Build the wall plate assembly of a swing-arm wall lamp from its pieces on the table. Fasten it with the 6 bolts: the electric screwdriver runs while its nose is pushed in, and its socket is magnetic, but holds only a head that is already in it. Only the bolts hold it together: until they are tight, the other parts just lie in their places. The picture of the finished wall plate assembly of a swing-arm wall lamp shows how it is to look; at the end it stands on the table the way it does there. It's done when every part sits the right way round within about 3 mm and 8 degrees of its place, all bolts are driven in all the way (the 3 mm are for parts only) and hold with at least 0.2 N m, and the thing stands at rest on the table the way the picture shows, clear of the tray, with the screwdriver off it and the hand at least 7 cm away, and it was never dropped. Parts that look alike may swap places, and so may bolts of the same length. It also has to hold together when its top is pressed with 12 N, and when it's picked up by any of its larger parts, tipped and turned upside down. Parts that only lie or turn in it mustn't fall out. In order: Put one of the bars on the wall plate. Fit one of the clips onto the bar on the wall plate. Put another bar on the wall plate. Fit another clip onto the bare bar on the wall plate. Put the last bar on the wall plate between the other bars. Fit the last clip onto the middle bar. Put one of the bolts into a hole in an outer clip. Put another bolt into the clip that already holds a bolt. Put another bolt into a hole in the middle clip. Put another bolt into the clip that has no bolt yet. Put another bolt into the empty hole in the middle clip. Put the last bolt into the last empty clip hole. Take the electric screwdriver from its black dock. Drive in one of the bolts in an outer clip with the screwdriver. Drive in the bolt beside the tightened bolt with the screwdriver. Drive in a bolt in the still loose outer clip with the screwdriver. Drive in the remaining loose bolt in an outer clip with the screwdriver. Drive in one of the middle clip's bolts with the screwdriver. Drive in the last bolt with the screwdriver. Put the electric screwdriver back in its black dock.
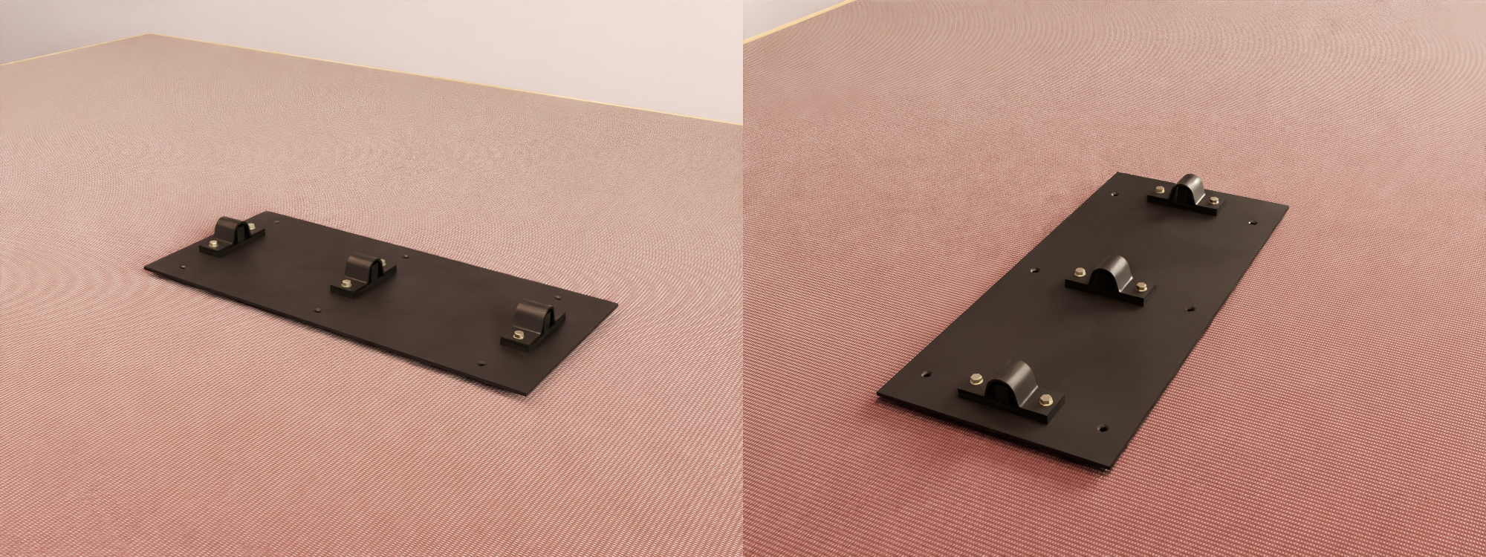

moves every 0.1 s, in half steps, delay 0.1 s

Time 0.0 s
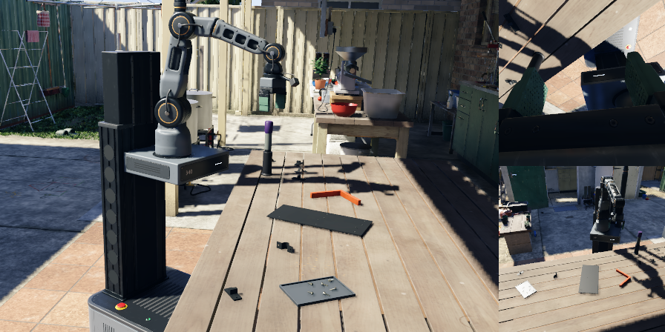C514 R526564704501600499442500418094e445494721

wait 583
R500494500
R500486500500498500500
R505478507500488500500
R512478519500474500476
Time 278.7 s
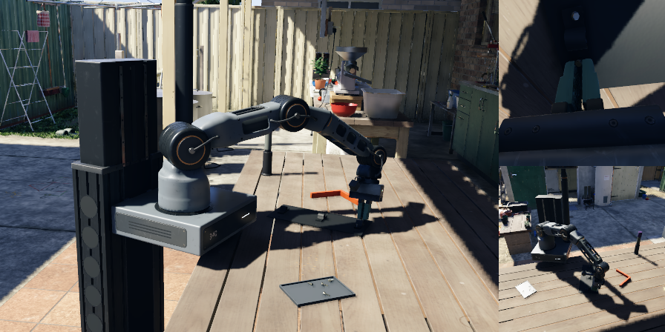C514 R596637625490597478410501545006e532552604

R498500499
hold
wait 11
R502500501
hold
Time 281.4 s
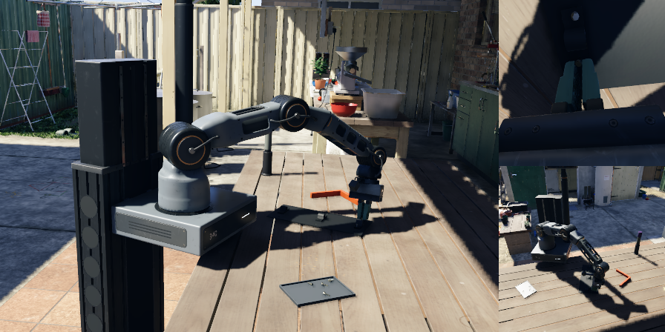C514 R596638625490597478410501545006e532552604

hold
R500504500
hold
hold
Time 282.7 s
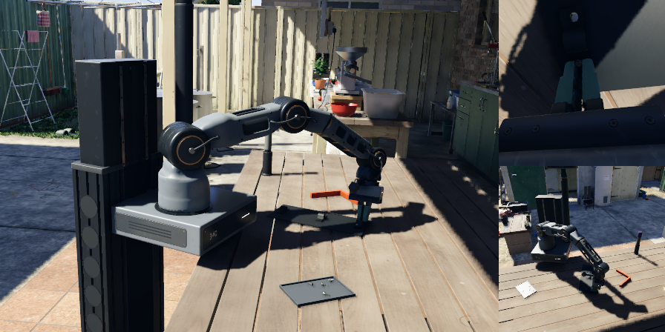C514 R596639625490597478410501545006e533553604

hold
hold
hold
hold
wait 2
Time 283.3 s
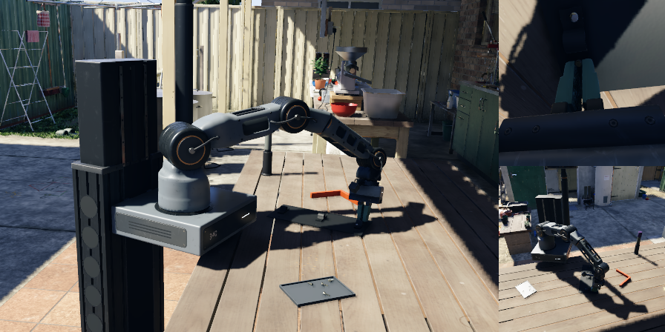C514 R596639625490597478410501545006e533553604

hold
hold
hold
hold
hold
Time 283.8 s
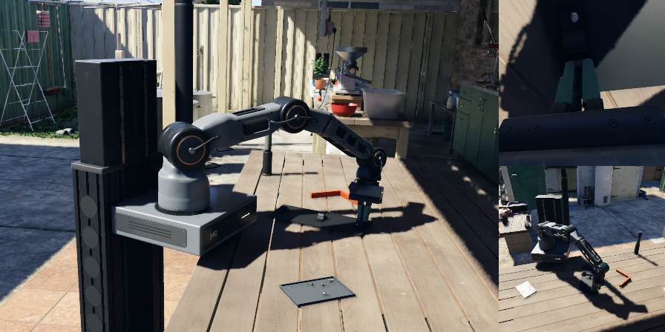C514 R596639625490597478410501545006e533553604

hold
hold
hold
hold
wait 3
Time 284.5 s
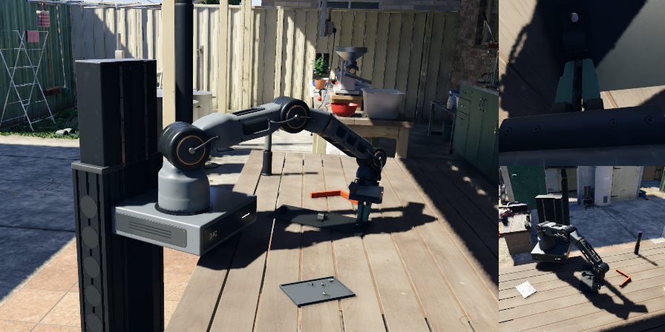C514 R596639625490597478410501545006e533553604

hold
hold
hold
hold
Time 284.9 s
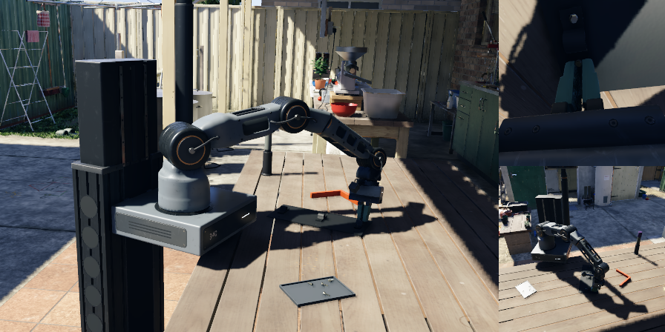C514 R596639625490597478410501545006e533553604

hold
hold
hold
hold
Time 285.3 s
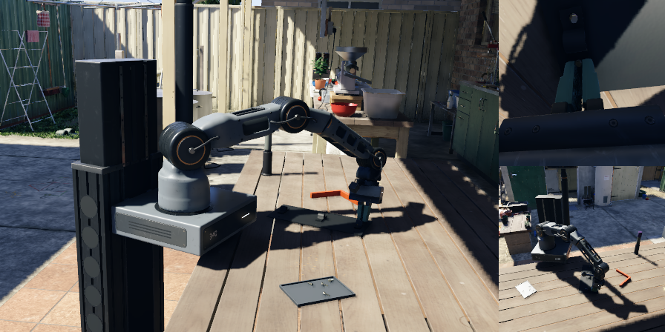C514 R596639625490597478410501545006e533553604

hold
hold
R500500500499500502515
R500500500499500502510
hold
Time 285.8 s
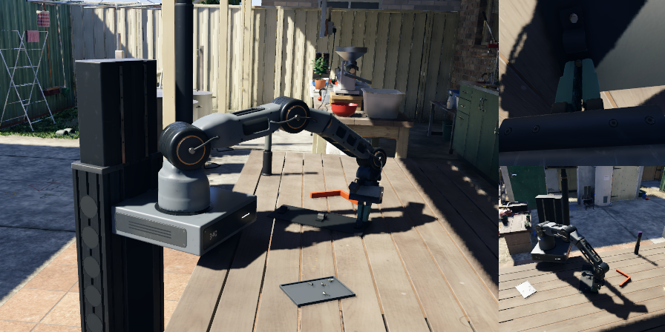C514 R596639625490597478410500545006e533554604

hold
hold
hold
R498498499
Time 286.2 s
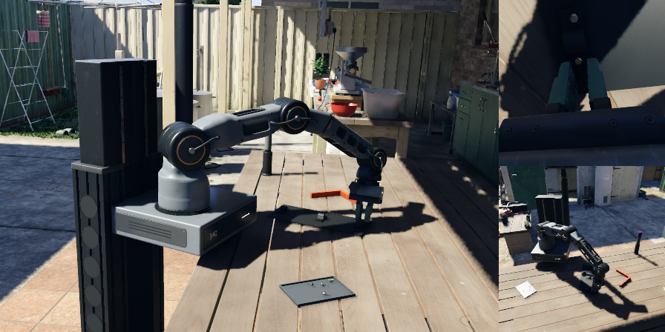C514 R596639625489597478410500545016e533554604

R498490499
R499480497503500499508
R499464497
R495452488503494502500
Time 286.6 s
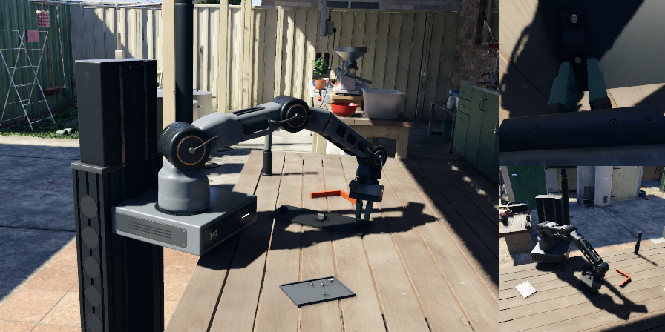C514 R596637624490597479410500545016e532552603

R480442463508478514500
R463444432512466528500
R454456413515464534500
R449468405517466535500
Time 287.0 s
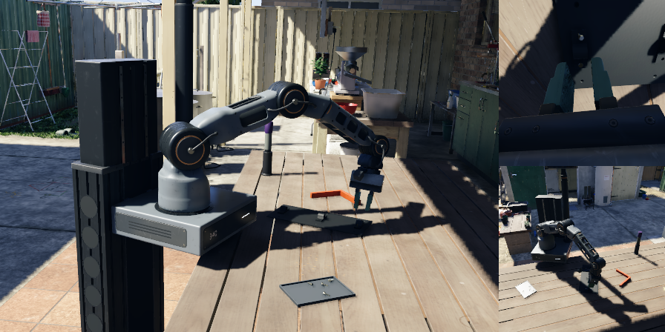C514 R592626617483597481406490532024e530540598

R447478404519470534500
R446484406522474534500
R446488406526478531500
R447490404530482529500
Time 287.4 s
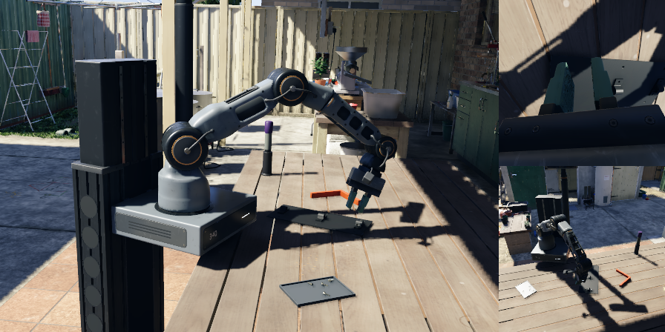C514 R582621597463592488407464507024e529532587

R447492404532484525500
R449494405535486523500
R451496405537490519500
R451500405539492516500
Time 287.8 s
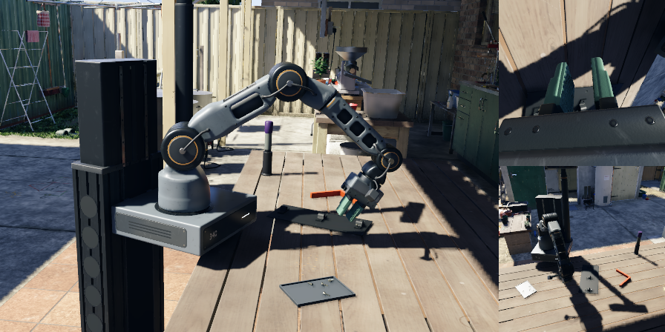C514 R571619577448585503415449486024e528528574

R452506407541496510500
R451508409543498506500
R451510409545498503500
R453510410546500497500
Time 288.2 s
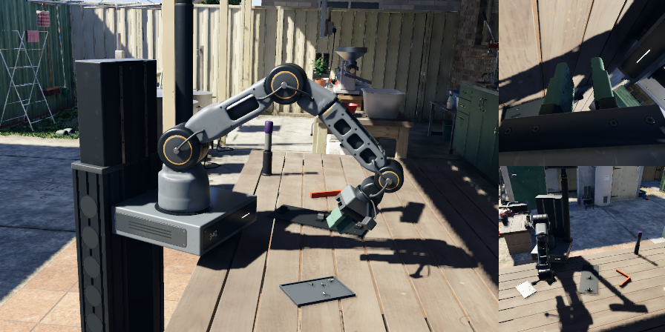C514 R560620557440576525421449467024e527528558

R454514413546502492500
R454520413546504488500
R455524414546504480500
R458530420546504476500
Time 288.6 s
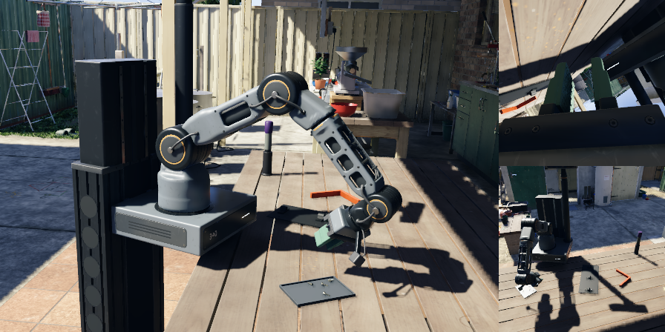C514 R550623538444566550418467453024e523532541

R465546433543502474500
R475554451535500479500
R487542474519500488500
R495522493
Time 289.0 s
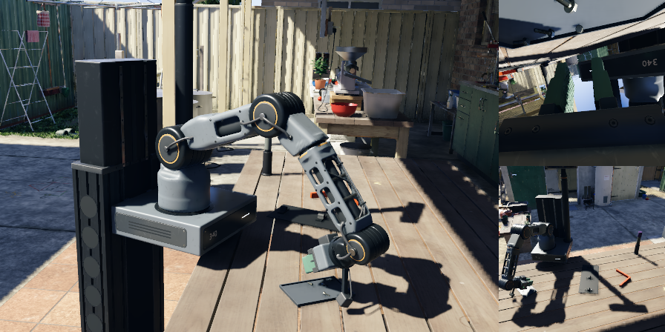C514 R543632524455555570415497448024e520544526

R500506500500500500500
R500502500
hold
hold
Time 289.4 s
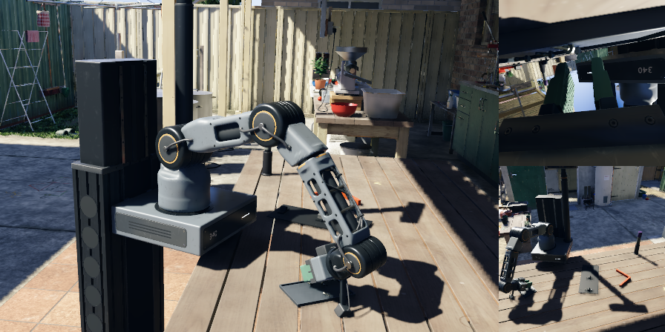C514 R542635522456554572414500448024e520547524

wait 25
R500500500500500500491
hold
hold
hold
hold
hold
hold
hold
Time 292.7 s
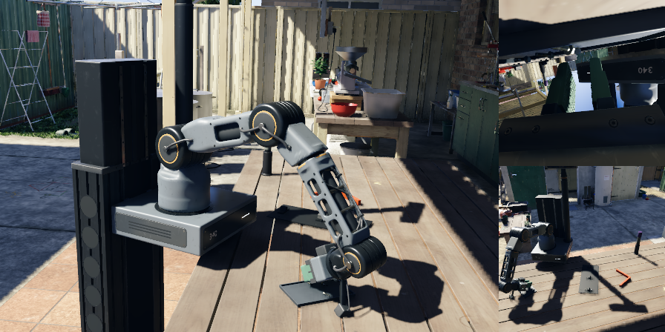C514 R542635523456554572415499448016e520547524

R500502500
R500512500500498500500
R498520499500496500500
R498518499
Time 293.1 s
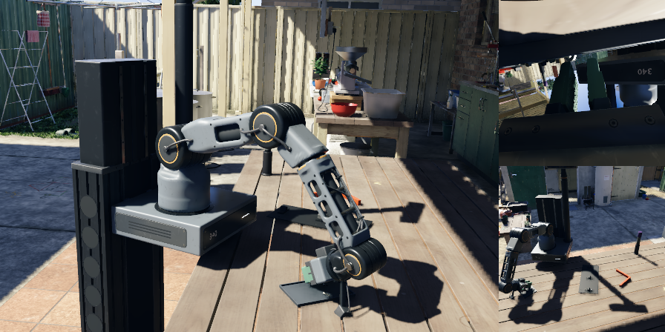C514 R542637522455554571415499447015e520547524

R500512500
hold
hold
hold
hold
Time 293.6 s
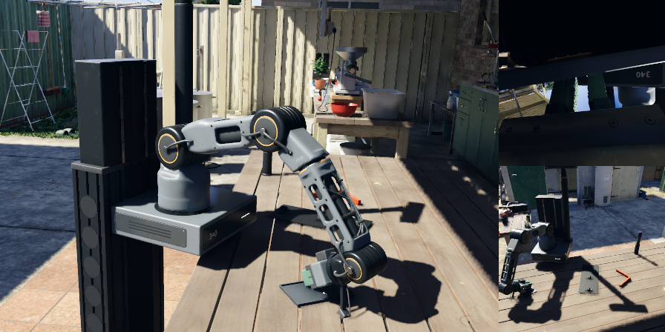C514 R542638522455554571415500447015e521549524

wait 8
R497506501500500500485
hold
hold
hold
hold
hold
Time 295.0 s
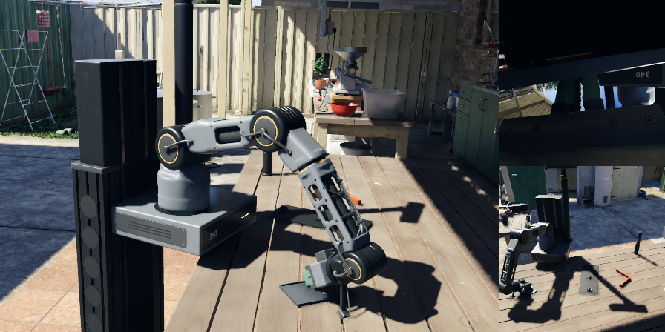C514 R542638522455554571415500447006e521549524

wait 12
R499502502
R499496502
R503476506499494495500
R513450514500484488500
R526438531500472477500
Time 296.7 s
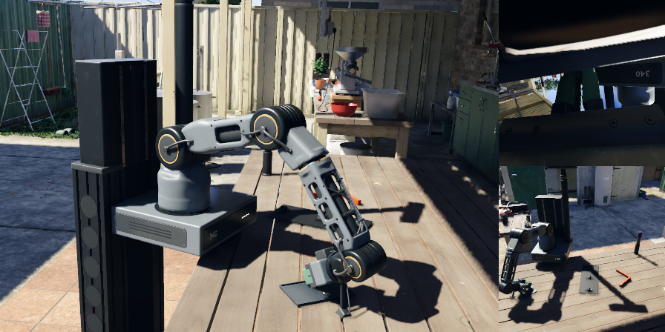C514 R542636523455555570416501445006e520547525

R539444553501458466500
R548454569503450460500
R552466579504450458500
R548474584503452460500
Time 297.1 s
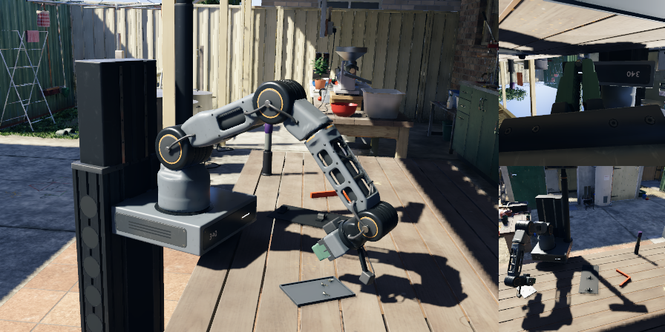C514 R550624533450565557437518424006e522534536

R543480590502454462500
R540484595502454462500
R536488597503456460500
R534490601503456460500
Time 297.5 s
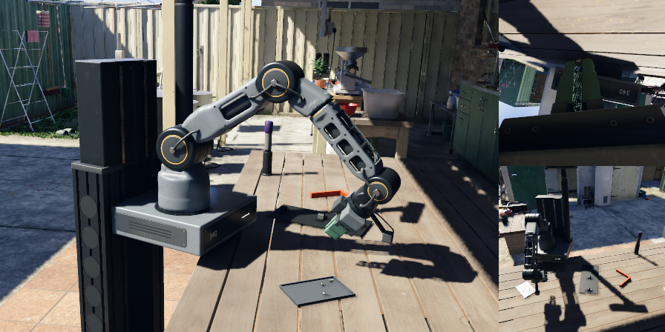C514 R559620552454579540475532409006e523525552

R530492603502456462500
R525494605501456463500
R517494607502456464500
R507498608503456463500
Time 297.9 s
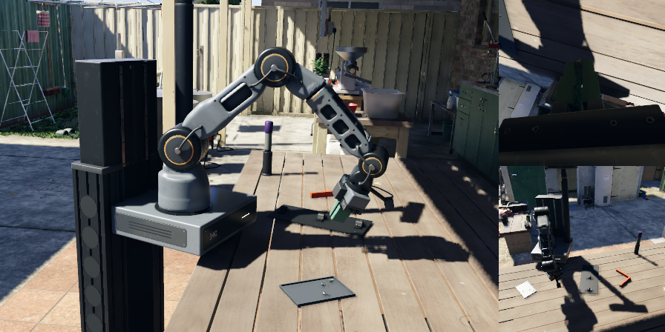C514 R566618574466590528516534407006e520517566

R500502607503456463500
R494506605502456462500
R491510603502456462500
R486514603503454460500
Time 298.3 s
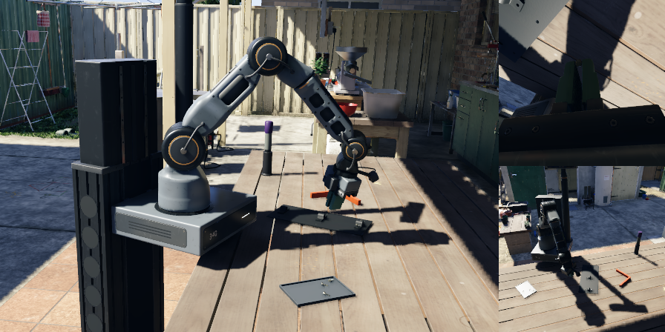C514 R566618597484597520553526419006e514512579

R483520601504452458500
R483532589503454460500
R484548567503460467500
R489550540501474478500
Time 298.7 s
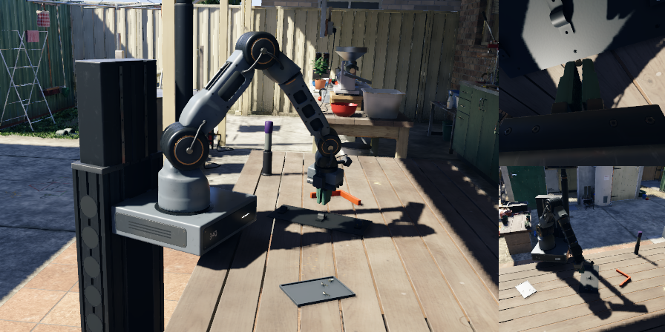C514 R563622618506598520582506444006e508509589

R494536515501488491500
R497518501
hold
hold
